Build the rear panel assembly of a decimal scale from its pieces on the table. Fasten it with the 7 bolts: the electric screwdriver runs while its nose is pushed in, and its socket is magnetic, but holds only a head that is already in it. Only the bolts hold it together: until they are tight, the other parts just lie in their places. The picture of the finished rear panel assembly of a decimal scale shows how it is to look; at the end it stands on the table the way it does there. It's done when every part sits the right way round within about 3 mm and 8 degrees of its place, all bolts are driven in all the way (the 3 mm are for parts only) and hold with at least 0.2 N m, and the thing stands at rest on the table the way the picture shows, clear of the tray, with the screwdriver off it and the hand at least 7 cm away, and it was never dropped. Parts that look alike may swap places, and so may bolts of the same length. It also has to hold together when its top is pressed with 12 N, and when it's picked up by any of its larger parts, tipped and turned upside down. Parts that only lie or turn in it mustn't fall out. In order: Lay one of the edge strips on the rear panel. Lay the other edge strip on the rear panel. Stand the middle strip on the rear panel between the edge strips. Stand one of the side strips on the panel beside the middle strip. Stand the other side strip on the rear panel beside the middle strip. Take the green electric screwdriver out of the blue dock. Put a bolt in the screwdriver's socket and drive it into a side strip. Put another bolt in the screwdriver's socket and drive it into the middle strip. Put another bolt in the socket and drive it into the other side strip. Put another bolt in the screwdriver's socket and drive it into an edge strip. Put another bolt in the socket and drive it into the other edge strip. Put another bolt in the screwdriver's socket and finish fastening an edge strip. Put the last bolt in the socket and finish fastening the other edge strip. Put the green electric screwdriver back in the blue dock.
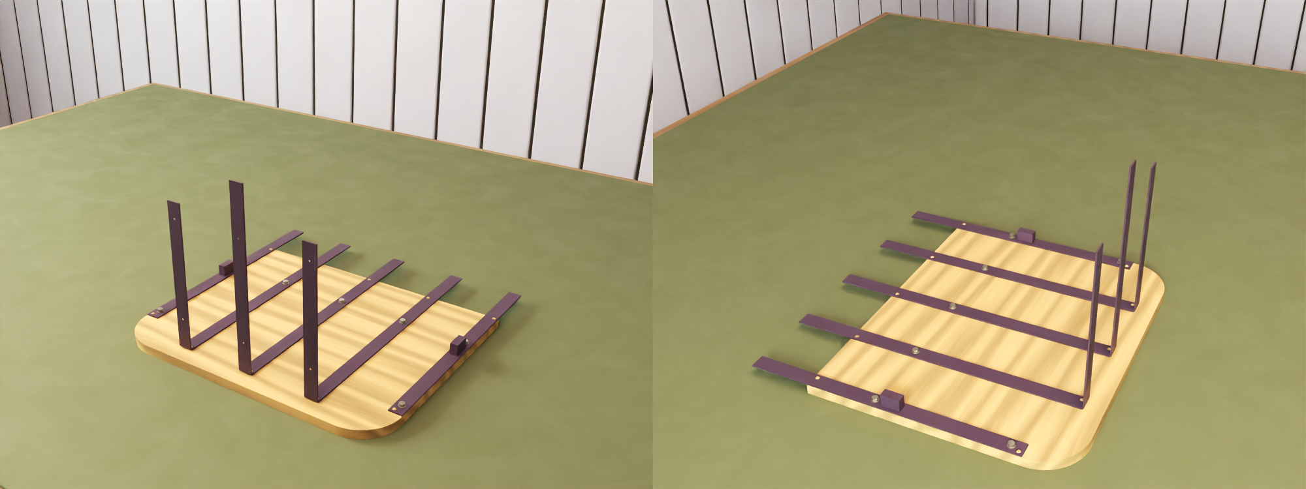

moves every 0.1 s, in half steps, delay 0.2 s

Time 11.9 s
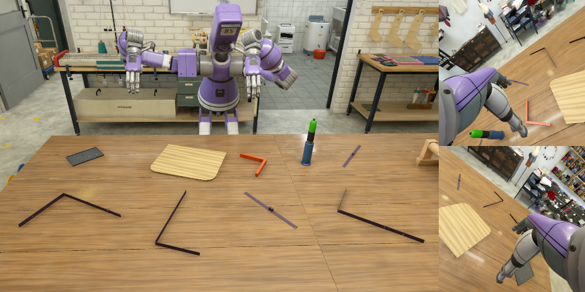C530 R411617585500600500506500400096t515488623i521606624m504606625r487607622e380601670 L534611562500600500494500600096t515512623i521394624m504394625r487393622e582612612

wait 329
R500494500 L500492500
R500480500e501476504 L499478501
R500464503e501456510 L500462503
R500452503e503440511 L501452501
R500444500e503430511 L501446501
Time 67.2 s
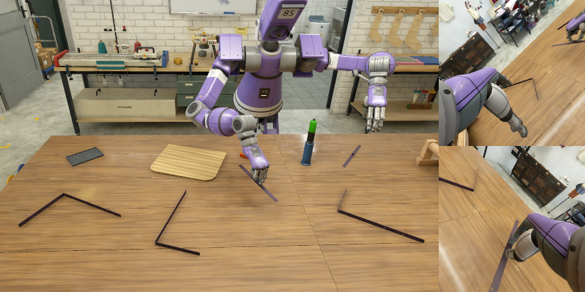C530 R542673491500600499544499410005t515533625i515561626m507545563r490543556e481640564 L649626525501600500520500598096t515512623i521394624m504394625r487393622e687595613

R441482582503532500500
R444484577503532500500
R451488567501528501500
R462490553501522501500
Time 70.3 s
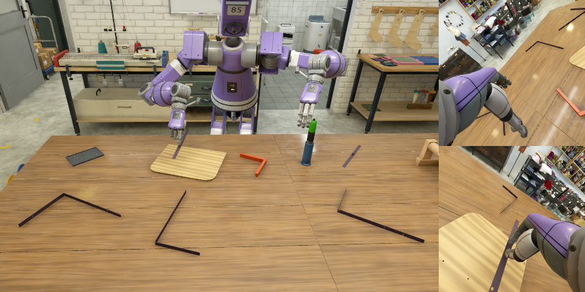C530 R458666550500600500487500401005t515533625i515561626m507545563r490543556e411641626 L584627531501600500539500592096t515512623i521394624m504394625r487393622e639596610

B486471481
B488474483
B490478485
B491482488
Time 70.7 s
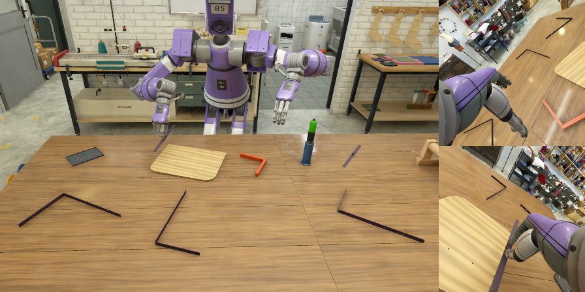C530 R439666563500600500480500402005t515533625i515561626m507545563r490543556e397641642 L563626536501600500545500589096t515512623i521394624m504394625r487393622e623596612

B493486491
B496491494
B498496497
hold
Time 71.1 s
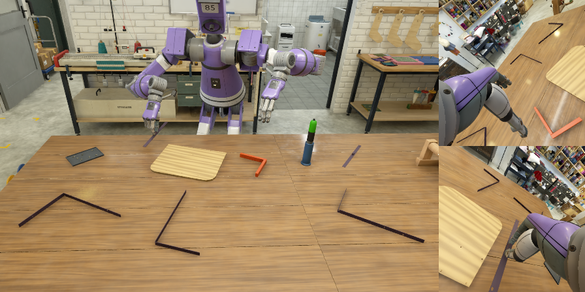C530 R428666571500600500477500403005t515533625i515561626m507545563r490543556e389641652 L551626540501600500548500588096t515512623i521394624m504394625r487393622e614596613

hold
hold
hold
hold
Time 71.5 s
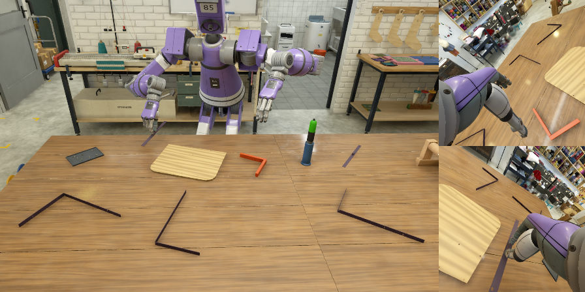C530 R427666572500600500476500403005t515533625i515561626m507545563r490543556e388641653 L550626540501600500548500587096t515512623i521394624m504394625r487393622e612595613

hold
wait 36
Rt502513496i502487496 L490506501t500495501i500505501m500506500r500506500
Rt502512496i502488496 L474516505504498499500t500489501i500511501m500511500r500511500
Rt502511497i502489497 L453528509510496499500t500489501i500513501m500512500r500512500
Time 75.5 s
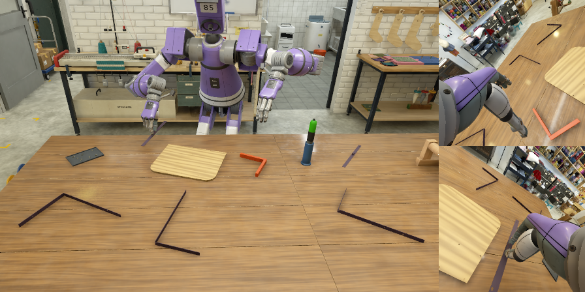C530 R426666572500600500476500403005t515533625i515561626m507545563r490543556e388641653 L550626540501600500548500588096t515512623i521395624m504394625r487393622e612595613

Rt501510497i502490497 L433538512511494497500t500488500i500512500m500512500r500512500
L421546513513494496500t500488500i500511500m500512500r500512500
Rt500509498i501490497 L412552513516492496500t500488500i500511500m500512500r500512500
Ri501491497 L409554513517492497500t500488500i500511500m500512500r500512500
